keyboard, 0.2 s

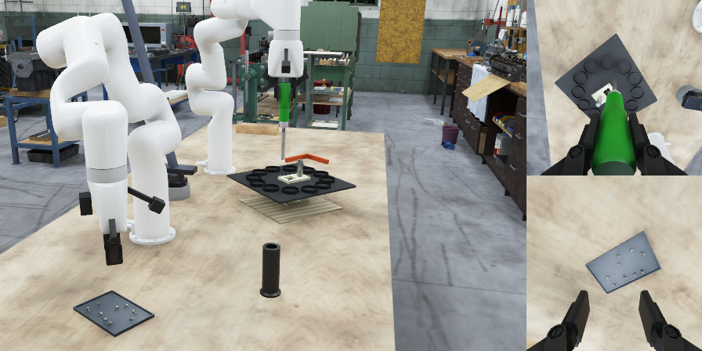R -297 454 966, 0 100 2, 33 2 -94, 60. L 67 215 1531, 0 100 0, -100 0 3, 34. Camera 596, 1 29 96, 100 -2 0

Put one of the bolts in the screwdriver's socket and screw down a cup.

R> a12 f6 s16 x1 L> x34
